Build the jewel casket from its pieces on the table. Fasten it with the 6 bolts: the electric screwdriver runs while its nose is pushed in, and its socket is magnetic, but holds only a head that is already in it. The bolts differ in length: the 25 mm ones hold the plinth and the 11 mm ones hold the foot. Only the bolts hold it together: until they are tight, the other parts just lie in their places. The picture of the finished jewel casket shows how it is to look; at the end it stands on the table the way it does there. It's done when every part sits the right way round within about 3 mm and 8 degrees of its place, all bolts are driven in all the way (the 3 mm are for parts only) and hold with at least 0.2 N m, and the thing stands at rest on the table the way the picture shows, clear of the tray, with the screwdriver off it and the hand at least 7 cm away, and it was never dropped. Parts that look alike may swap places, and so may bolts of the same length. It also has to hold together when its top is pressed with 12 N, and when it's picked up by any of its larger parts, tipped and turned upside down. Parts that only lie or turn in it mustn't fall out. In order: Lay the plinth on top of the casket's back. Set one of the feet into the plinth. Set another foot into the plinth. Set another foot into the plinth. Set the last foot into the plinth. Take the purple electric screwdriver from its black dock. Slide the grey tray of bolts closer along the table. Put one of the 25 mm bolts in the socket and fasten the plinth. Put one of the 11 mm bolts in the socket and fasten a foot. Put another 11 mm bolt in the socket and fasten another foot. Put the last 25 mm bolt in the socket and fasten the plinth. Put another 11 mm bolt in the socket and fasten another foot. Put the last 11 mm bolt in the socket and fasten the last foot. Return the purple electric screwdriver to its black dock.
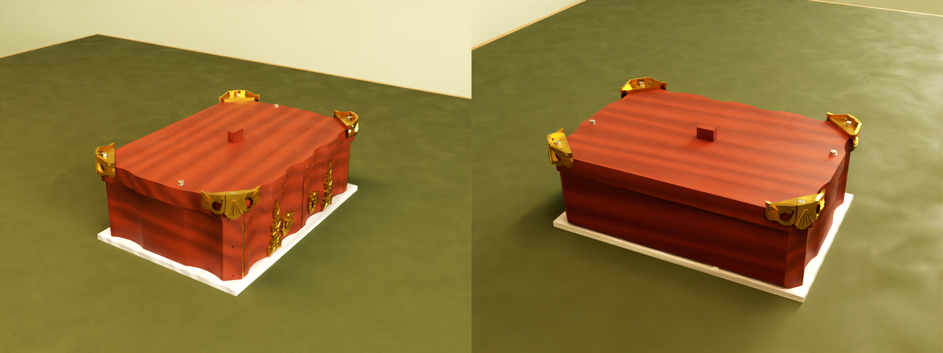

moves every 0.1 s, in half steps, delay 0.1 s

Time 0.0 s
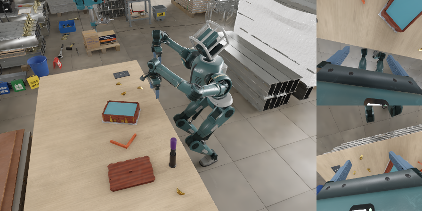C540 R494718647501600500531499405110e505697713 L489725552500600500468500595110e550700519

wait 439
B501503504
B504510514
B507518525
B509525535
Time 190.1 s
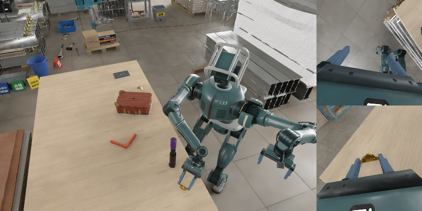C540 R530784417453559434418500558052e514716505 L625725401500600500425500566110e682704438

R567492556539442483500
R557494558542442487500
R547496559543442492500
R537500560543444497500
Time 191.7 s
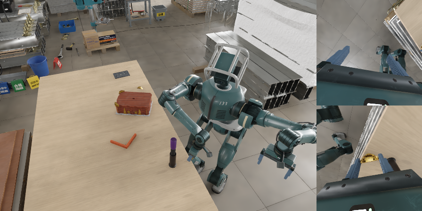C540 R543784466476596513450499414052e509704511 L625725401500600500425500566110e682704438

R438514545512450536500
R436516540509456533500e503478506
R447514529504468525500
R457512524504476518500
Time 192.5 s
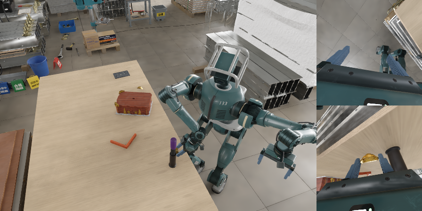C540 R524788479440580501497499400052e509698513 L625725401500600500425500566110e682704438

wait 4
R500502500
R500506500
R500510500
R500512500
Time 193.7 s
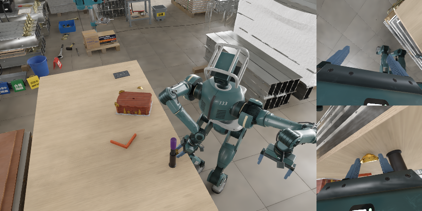C540 R524792479440580501497499400052e509700512 L625725401500600500425500566110e682704438

R502510501
R500500500
hold
hold
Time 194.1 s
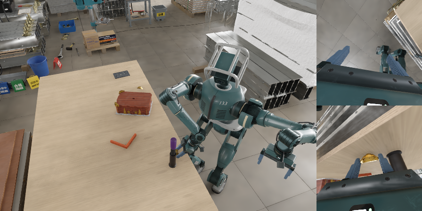C540 R524792479439580501497499400052e510701511 L625725401500600500425500566110e682704438

hold
hold
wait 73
R500500500500500500514
hold
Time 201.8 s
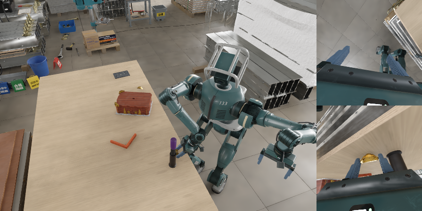C540 R524792479440580501497499400053e509701512 L625725401500600500425500566110e682704438

hold
hold
R504490500
R516472500
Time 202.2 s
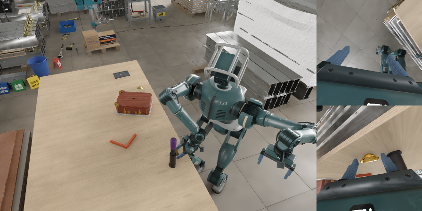C540 R524792479440580501497499400066e509701512 L625725401500600500425500566110e682704438

R521450500
R518424501
R509406500501500498504
R502398501500500491500
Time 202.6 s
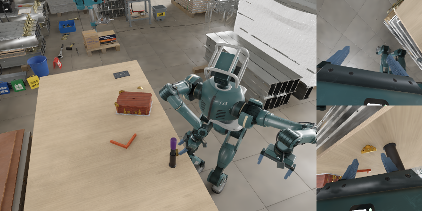C540 R528779479440580501497499400067e510695514 L625725401500600500425500566110e682704438

R496396500500500488500
R493394501501500487500
R496396500500500484500
R494394499500502479500
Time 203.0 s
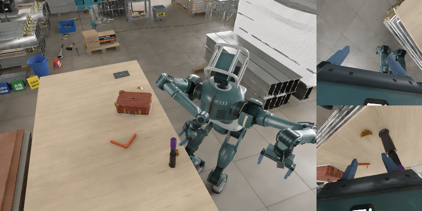C540 R527757479447585501497499400070e506684525 L625725401500600500425500566110e682704438

R492396498500502475503e477472556
R491396500501500470500
R493398501499500465495
R488400500498500455500
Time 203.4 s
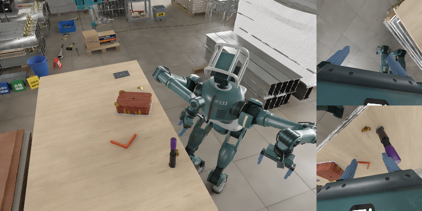C540 R526735479465594501497499400073e500679537 L625725401500600500425500566110e682704438

R487412499499500444500
R486438501500500436500
R487470499499500433500
R487506499499500433500e450562522
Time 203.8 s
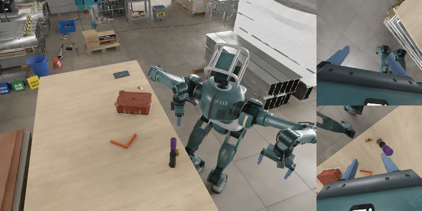C540 R523718479507600499497499400068e492682546 L625725401500600500425500566110e682704438

R489540499501500434500
R489572499500502436500
R489592499499502444500
R490600501501500454500e464588523
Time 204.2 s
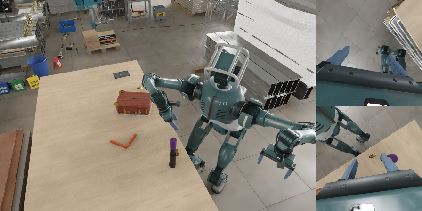C540 R520728479552586498496500400068e481699551 L625725401500600500425500566110e682704438

R491602500500500463500
R492602498498500471500
R491602500498500476500
R493604501498500478500
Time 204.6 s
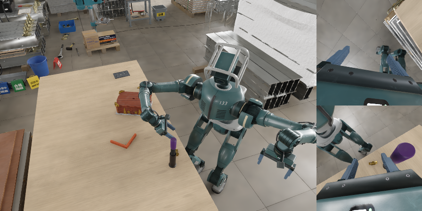C540 R519749479572569497497500400068e475717555 L625725401500600499425500566110e682704438

R495604502499500481500e496560502
R496602500500500484500
R496598500501500487500
R497588501501500489500
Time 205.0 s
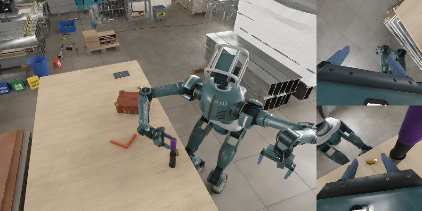C540 R517771479581559497497500400068e475730556 L625725401500600500425500566110e682705438

R497576501499500493500
R497558501498500495500
R497538501500500496500
R500518500e502502497
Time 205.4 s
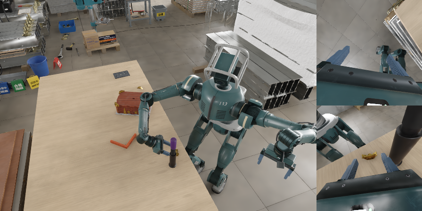C540 R517786479584554497497500400068e476740554 L625725401500600499425500566110e682704438

hold
R500498500
hold
hold
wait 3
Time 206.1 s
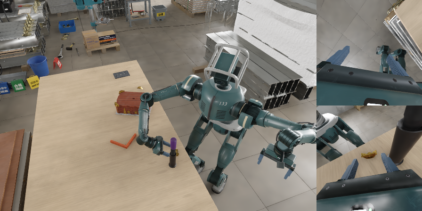C540 R517787479584553497497500400068e476740554 L625725401500600500425500566110e682704438

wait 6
R509508500
R518514501500502500500
R522518501
R520518502
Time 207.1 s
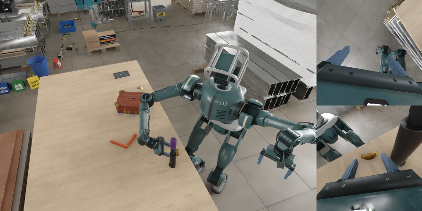C540 R519789479584553497496500400068e476741554 L625725401500600500425500566110e682704438

R518518501
R516516500
R510510499
hold
